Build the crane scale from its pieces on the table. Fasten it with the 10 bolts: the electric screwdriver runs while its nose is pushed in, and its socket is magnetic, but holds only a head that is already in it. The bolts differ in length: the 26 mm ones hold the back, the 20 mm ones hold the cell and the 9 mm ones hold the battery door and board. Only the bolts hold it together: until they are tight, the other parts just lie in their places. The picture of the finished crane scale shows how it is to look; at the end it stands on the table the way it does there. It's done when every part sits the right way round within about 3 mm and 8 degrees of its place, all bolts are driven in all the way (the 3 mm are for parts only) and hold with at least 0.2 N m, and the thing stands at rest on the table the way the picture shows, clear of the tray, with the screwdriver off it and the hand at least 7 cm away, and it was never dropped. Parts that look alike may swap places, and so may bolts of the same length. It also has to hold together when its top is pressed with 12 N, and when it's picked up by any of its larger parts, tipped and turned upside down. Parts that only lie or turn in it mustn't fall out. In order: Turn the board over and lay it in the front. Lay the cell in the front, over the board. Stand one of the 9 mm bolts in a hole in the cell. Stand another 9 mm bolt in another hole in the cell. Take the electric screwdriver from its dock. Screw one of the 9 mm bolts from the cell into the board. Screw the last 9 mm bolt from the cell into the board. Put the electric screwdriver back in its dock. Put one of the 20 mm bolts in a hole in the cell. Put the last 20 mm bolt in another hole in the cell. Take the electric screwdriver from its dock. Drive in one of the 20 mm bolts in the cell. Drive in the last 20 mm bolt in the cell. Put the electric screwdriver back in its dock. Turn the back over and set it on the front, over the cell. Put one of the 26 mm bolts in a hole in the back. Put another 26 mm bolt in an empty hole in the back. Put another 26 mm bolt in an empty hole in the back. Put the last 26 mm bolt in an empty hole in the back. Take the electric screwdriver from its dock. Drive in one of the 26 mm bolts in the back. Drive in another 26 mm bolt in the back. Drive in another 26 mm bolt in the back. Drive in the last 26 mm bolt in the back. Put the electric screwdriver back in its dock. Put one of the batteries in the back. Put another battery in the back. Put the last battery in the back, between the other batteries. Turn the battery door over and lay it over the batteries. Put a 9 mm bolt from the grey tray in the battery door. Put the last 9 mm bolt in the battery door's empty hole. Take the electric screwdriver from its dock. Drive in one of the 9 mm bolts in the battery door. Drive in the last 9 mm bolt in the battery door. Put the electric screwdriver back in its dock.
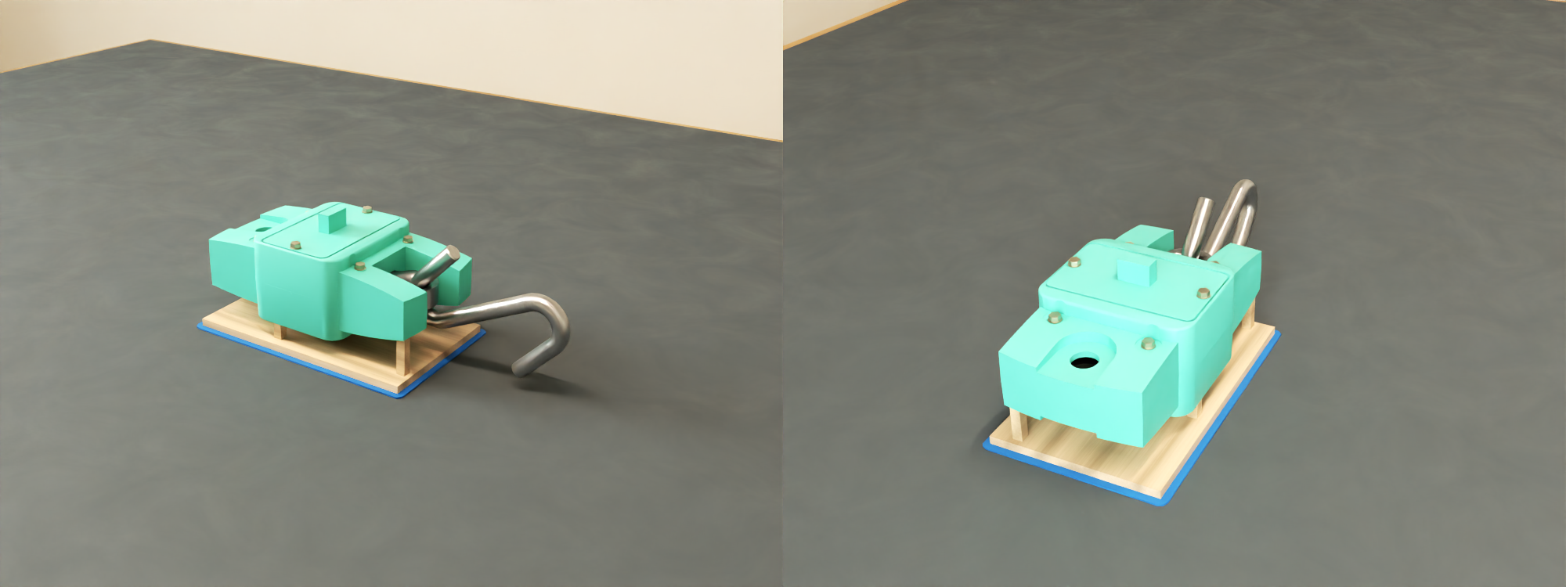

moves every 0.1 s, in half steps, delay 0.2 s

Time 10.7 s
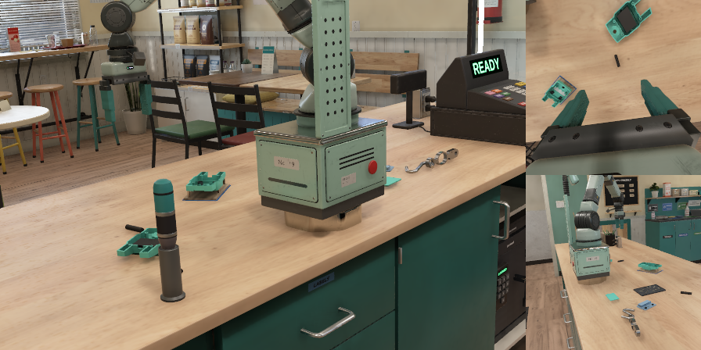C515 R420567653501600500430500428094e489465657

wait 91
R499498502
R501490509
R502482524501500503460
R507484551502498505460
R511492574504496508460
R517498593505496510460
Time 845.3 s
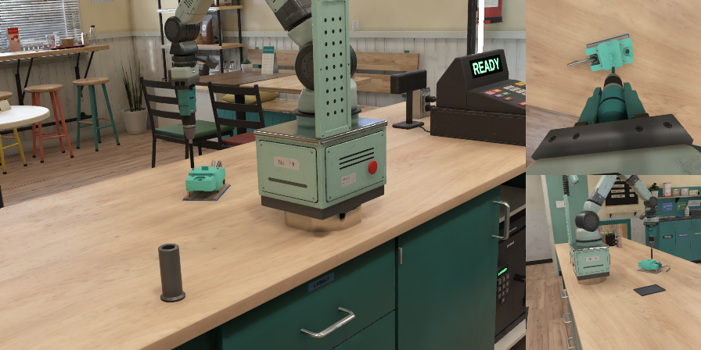C515 R447579728499600501476501403037e495467688

R496500501
hold
R499502497
R501502498
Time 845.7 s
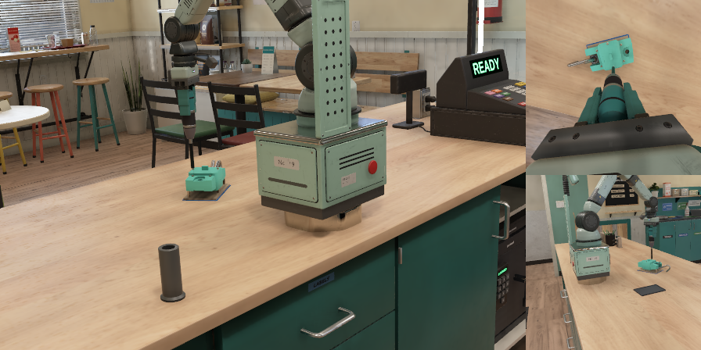C515 R447579728500600500476500403037e494467688

R503502499
R504504501
R501504503
hold
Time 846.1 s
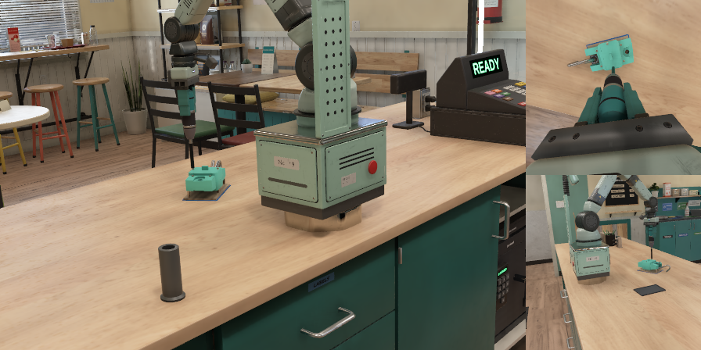C515 R447579727500600501476501403037e494467688

R497504501
hold
hold
hold
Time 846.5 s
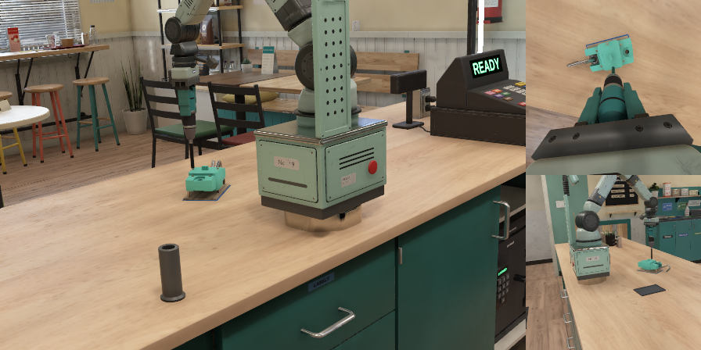C515 R447580728500600500475500403037e494467688

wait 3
R497506501
R498508499
hold
R500506500
R499506502
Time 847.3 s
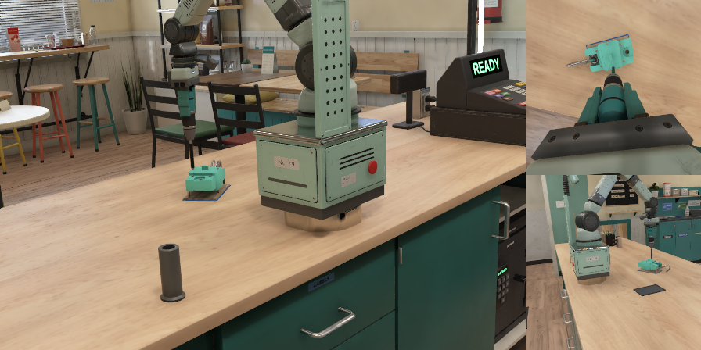C515 R447580728500600500475500403037e494468688

hold
R499506502
R499508502
hold
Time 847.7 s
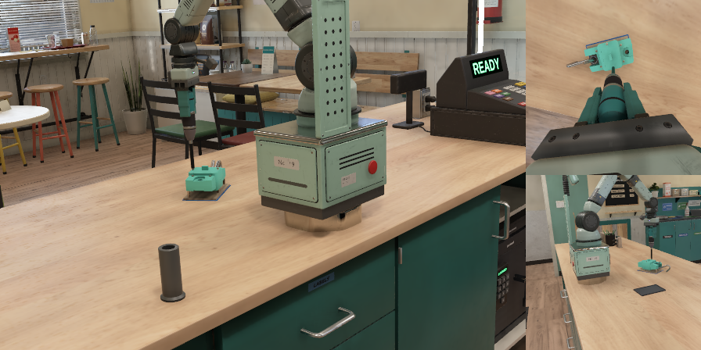C515 R447580728500600500475500403037e494468688

R500506500
R500506500
hold
hold
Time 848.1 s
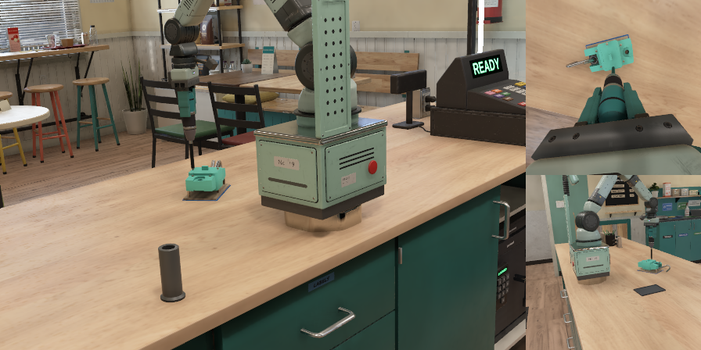C515 R447580728500600500475500403037e494468688

hold
R499508502
hold
hold
hold
R500510500
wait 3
R499510502
hold
hold
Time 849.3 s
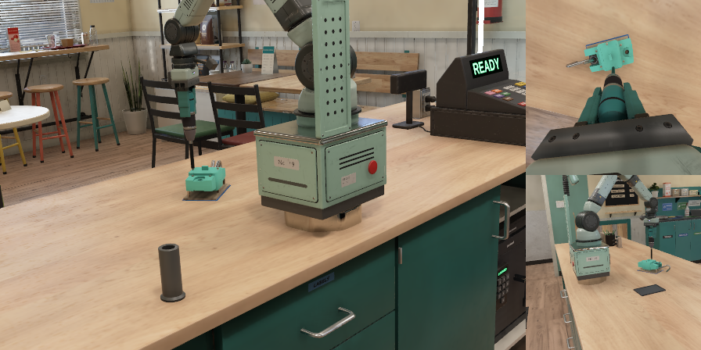C515 R447580728500600500475500403037e494468688

hold
hold
R502512501
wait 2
R500498500
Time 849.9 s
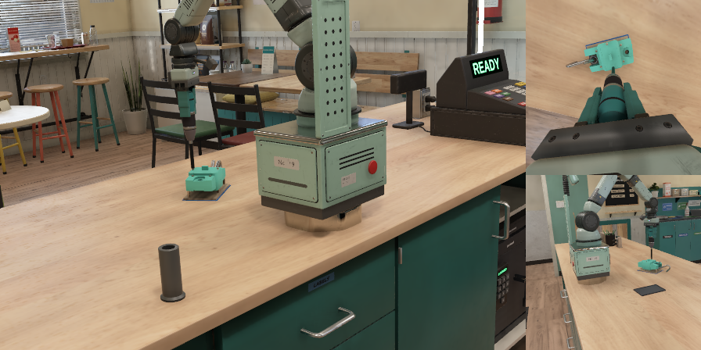C515 R447580728500600500475500403037e494468689

hold
hold
R499504502500500500500
hold
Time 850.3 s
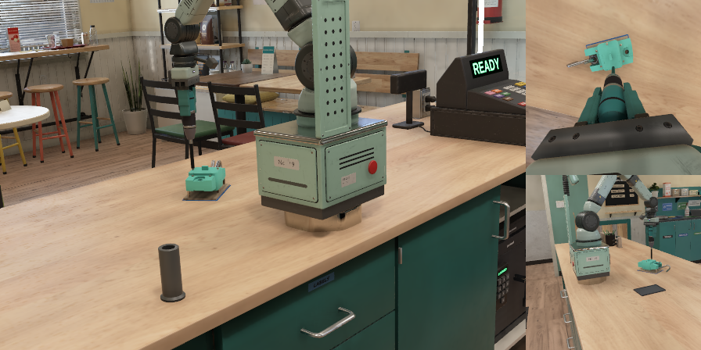C515 R447580728500600500475500403037e494467688

hold
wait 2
R500502500502500501500
R500496500
R500488500
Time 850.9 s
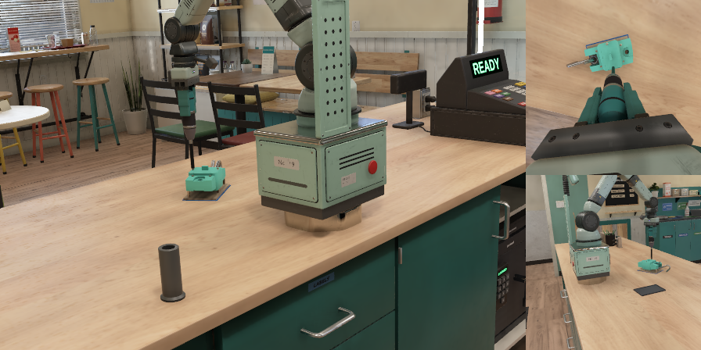C515 R447580728500600499475499403037e494467688

R500478500502500501500
R499468502
R499484502
R499508502
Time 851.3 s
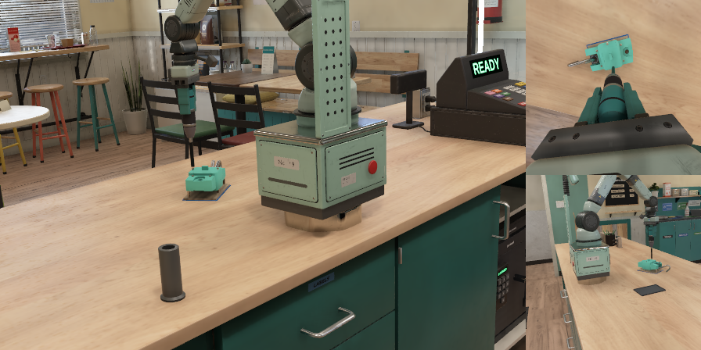C515 R447578728500600501475500403037e495466687

R500516500501500498500
R500512500
hold
hold
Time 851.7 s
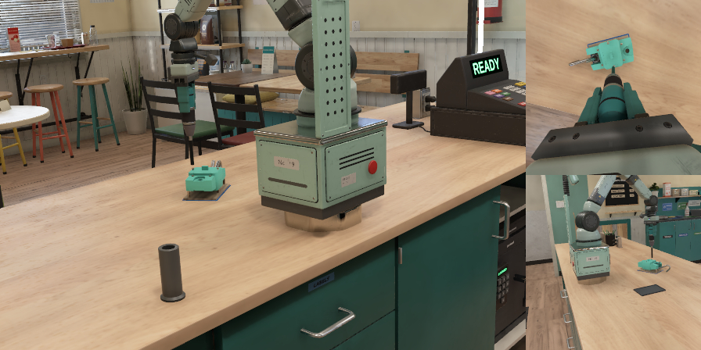C515 R447578728500600501475501403037e495467687

hold
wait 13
R501498498
R501500498
hold
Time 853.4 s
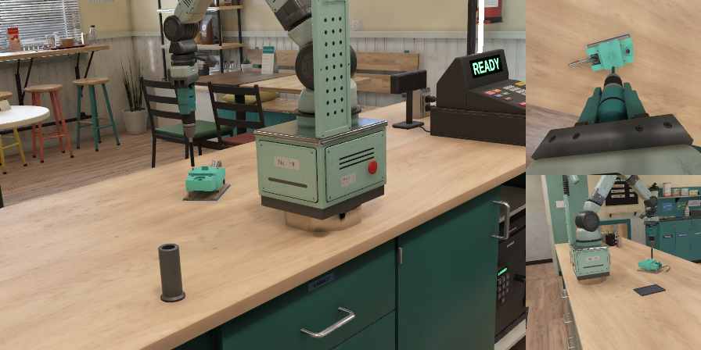C515 R447578728500600501475501403037e494467687

R498500499
R497502501
R498500499
R499498497
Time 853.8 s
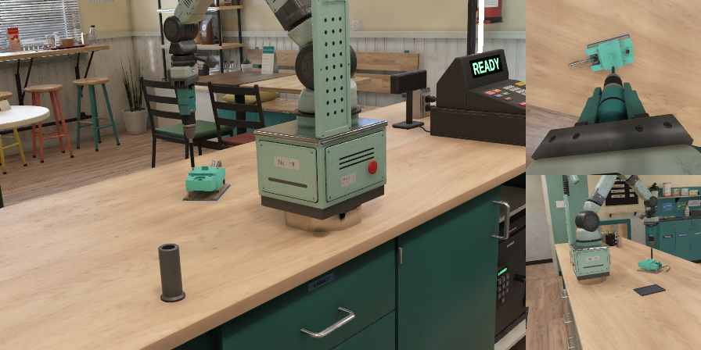C515 R447579728500600501475501403037e494467687

hold
R502500501
hold
R503500503
